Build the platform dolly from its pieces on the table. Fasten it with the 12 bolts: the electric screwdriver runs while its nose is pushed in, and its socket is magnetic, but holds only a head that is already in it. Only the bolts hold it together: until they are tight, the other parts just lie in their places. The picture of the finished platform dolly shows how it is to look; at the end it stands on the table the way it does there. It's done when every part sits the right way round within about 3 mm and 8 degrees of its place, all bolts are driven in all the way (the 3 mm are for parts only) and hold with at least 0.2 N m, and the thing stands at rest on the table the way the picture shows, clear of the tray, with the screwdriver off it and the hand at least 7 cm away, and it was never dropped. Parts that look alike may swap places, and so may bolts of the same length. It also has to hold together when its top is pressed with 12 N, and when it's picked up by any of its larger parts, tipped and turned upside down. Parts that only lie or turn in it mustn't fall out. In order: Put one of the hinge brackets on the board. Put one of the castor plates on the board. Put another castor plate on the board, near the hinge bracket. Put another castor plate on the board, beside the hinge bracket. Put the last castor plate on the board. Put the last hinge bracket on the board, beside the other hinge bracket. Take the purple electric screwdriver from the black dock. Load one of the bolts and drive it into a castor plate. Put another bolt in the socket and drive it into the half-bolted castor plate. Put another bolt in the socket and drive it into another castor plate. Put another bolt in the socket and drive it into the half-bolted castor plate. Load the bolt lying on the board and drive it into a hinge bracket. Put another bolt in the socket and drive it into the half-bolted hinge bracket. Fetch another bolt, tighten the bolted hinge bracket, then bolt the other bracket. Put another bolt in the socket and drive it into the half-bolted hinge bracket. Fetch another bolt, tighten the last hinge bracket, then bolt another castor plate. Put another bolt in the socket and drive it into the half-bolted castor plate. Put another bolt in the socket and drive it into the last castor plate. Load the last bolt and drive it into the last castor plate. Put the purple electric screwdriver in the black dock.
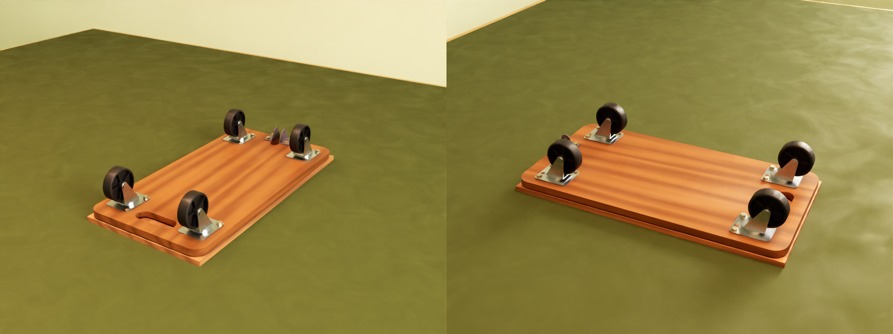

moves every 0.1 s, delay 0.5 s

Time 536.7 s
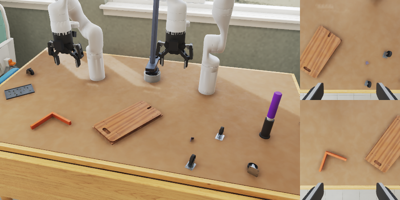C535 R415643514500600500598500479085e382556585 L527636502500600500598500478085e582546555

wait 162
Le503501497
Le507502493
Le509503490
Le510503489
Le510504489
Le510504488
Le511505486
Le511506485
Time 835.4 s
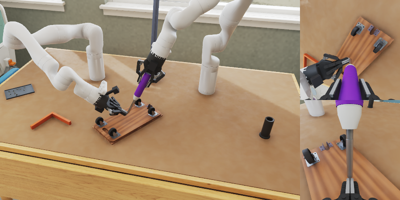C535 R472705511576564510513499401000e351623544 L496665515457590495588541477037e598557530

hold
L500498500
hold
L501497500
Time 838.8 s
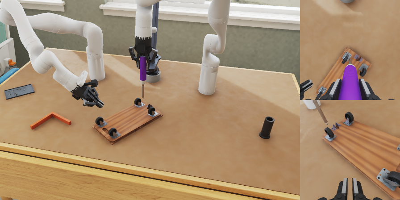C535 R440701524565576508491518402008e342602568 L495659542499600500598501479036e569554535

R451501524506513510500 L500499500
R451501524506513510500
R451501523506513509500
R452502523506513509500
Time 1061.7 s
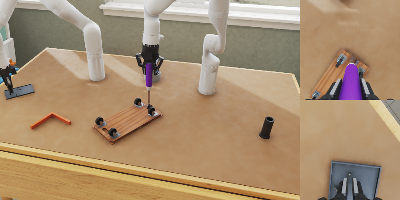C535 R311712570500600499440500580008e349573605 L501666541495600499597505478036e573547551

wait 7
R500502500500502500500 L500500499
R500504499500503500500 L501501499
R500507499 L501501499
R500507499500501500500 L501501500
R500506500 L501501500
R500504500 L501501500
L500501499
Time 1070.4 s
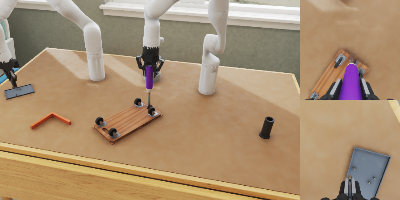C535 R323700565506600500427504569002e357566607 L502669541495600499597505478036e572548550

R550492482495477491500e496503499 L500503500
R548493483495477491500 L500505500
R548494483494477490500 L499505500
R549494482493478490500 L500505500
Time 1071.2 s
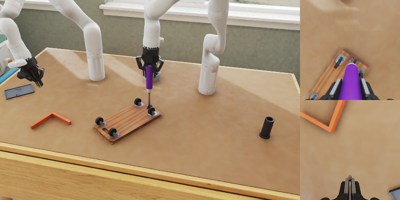C535 R365690550528596503404528506002e360564606 L502670541495600499597505478036e571548549

R548498482491479490500
R548499483490480490500 L500504500
R549499483489480490500
R549501484488480490500e485526476
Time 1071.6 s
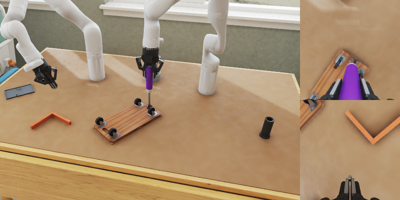C535 R386688543539592505412539472002e356567602 L502670541495600499597504478036e571548549

R549502484488481490500 L500504500
R548503483487482490500
R549503483486481490500
R549505483486482491500 L500504500
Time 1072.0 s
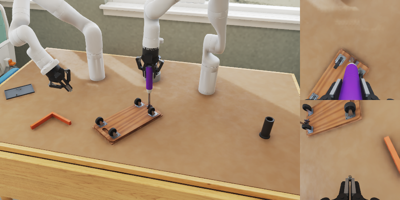C535 R406687535550587506432543441002e351575594 L502670541495600498597504478036e571548549

R549507483486483491500
R548508482485483490500
R547509482484483490500e499543463 L500504500
R547511483485484490500
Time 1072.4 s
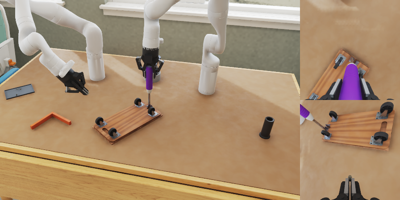C535 R427688528560580508458539418002e345586582 L502670541495600499597504478036e571548549

R544513485486487491500 L500504500
R537516487488490493500
R530519489491493495500 L500504500
R522523493495496497500
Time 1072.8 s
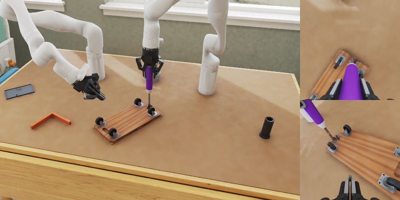C535 R448690521568573509487524404002e344600566 L502670541495600498597504478036e571548549

R515525495 L500504500
R510523497
R507519499 L500504500
R504514499
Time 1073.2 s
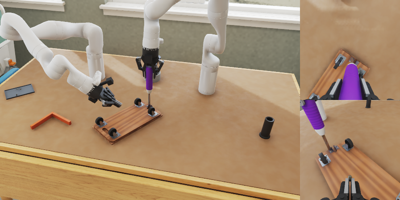C535 R467696514575565510510504401002e347617551 L502671541495600498597504478036e570548548

R502511500 L500504500
R500508500
R499506500
R499504500 L500504500
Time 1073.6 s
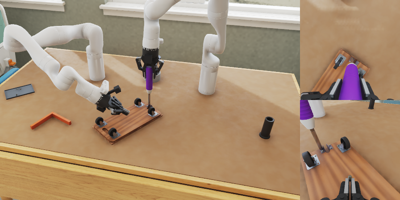C535 R475706512577563510514499401002e351627543 L502671541495600498597504478036e570549548

R500504500
hold
hold
hold
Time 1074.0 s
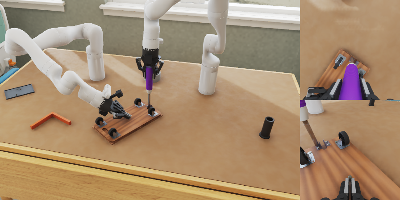C535 R476711512576564510513499401002e352630542 L502671541495600499598504479036e570549548

hold
hold
hold
hold
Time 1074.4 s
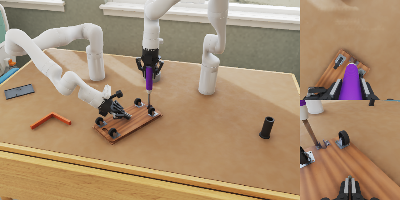C535 R476711512577563510513499401002e352630542 L502671541495600499597504478036e570549548

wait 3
L500502500
L500499500
L501495500
L501493500
L500491500
L497488498
L495493495
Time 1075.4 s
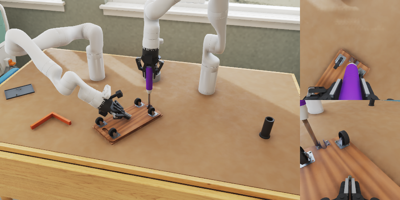C535 R476711512577563510513499401002e352630542 L502670541495600499597504478036e571548548

L493498493
L494501494
L496501496
hold
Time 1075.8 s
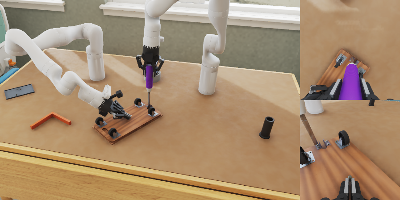C535 R476711512577563510513499401002e352630542 L502668541495600499597505478036e572548550

hold
hold
hold
hold
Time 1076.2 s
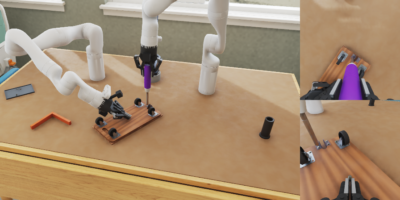C535 R476711512577563510513499401002e352630542 L499667538495600499597505478036e571549548

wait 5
L499500500
L499501500
L500502500
L501503500
L501504500
L500504501
L500504501
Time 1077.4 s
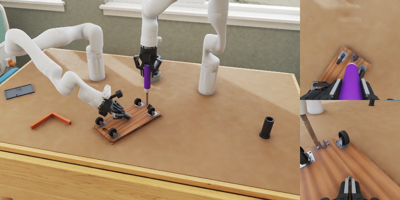C535 R476711512577563510513499401002e352630542 L499667538495600499597505478036e570549547

L501506500
L501507500
L501507500
hold
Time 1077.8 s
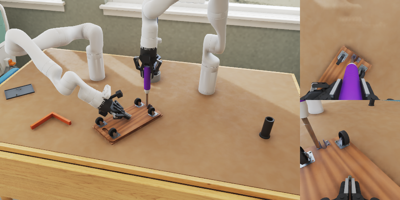C535 R476711512577563510513499401002e352630542 L499669538495600499597505478036e570549547

hold
hold
hold
L500504500
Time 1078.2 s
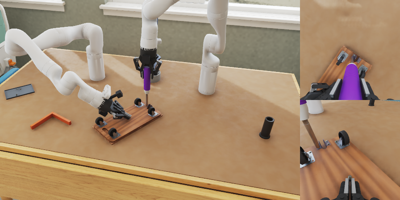C535 R476711512577563510513499401002e352630542 L499670538494600499597505478036e569549546

hold
hold
L500504500
hold
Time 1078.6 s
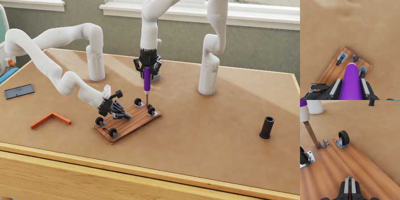C535 R476711512577563510513499401002e352630542 L499670538495600499597505478035e569549546

hold
hold
L500504501
hold
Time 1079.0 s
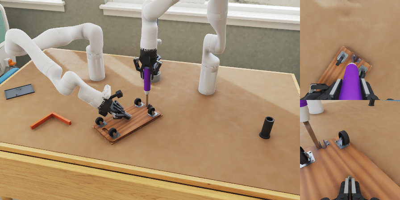C535 R476711512577563510513499401002e352630542 L499670538495600499597505478035e569550546

L500505500
hold
hold
hold
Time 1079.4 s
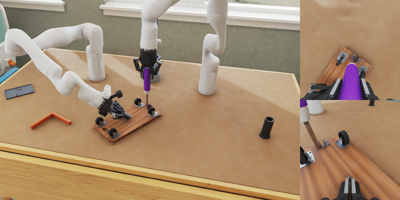C535 R476711512577563510513499401002e352630542 L499670538495600499597505478035e569550546

hold
hold
hold
L501504501
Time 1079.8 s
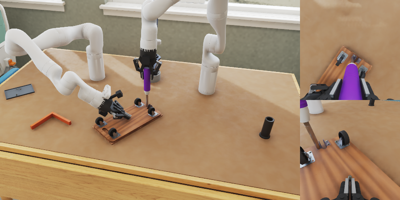C535 R476711512577563510513499401002e352630542 L499671538495600499597504478035e569550546

hold
hold
hold
hold
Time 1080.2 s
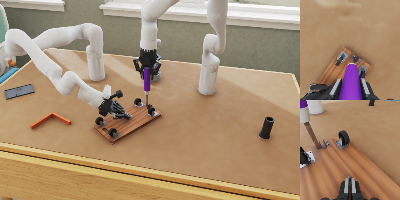C535 R476711512577563510513499401002e352630542 L499671538495600499598504479035e568550546

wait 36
L500503500
L500501500
L500498500
L501496501
L500492501
L500485500
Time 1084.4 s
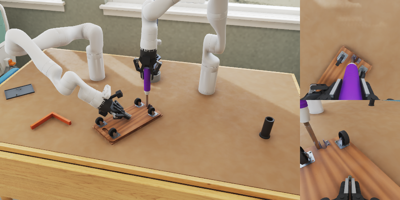C535 R476711512577563510513499401002e352630542 L499671538495600499597505478035e569550546

R500502500 L499476499
R499498500 L501474498500500501500
R496492500 L500473492499500504500
R493485499 L500476485499500507500
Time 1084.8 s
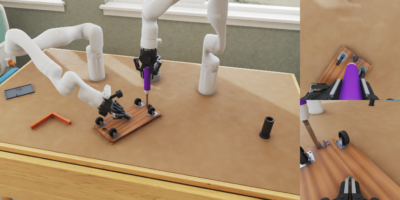C535 R476711512577563510513499401002e352630542 L499670538494600498597505478035e569549546

R490484498 L499484477499500512500
R491487499 L499493473499500515500
R493492499 L500499470499500517500
R497497499 L499501470498500517500
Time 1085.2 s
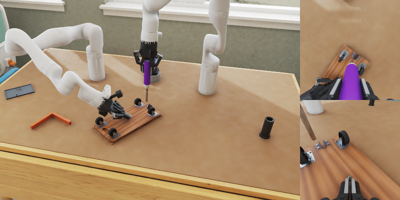C535 R476710512576564510513499401002e352630542 L499660538493600498597507478035e573547551

R500501500 L500503471498499515500
R503503500 L499504475498499513500
R504504500 L498506480499499511500
L498506488499500507500
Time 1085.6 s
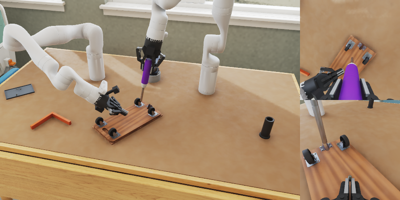C535 R472704511576564509513499401002e350626545 L499655528475597497595524477035e582545558

L498505494
R500500501
hold
R500500500
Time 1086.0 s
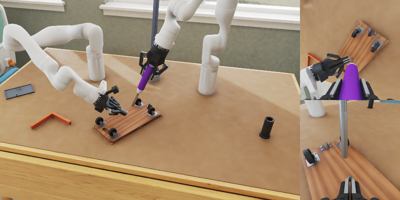C535 R472705511576564510513499401002e350626545 L499657517455589494588542477035e590545558

hold
hold
hold
hold
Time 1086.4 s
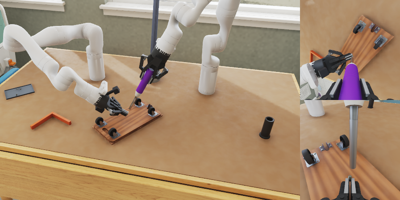C535 R473705511576564510513499401002e350626544 L498659514452587493586546477035e592547553

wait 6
L499501501
L498505502
L496508503
L495509503
L496508502
R500499500 L498505501
L499503500
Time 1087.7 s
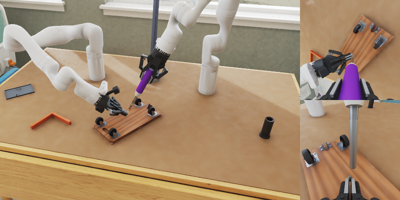C535 R473705511576564510513499401002e350626544 L498659514452587493586545477035e592547553

L498503499
L498505499
L497506499
L497506500
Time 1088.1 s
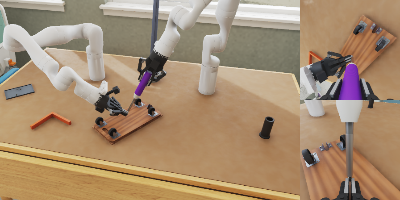C535 R473705511576564510513499401002e350626544 L496663515452587494586545477035e590547550

L497504500
L498500500
L501496500500500501500
L501496501
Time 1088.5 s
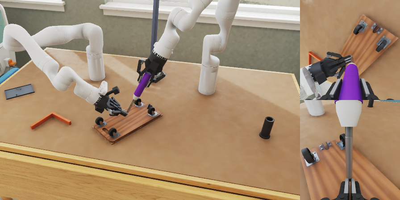C535 R472706511576564509513499401002e350626544 L495664515452587494586546477035e590548548

hold
hold
hold
hold
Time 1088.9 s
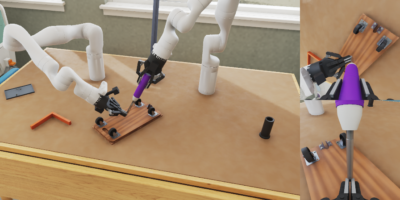C535 R472706511576565509513499401002e350625545 L495665515452588493586545477035e589548547

hold
hold
hold
hold
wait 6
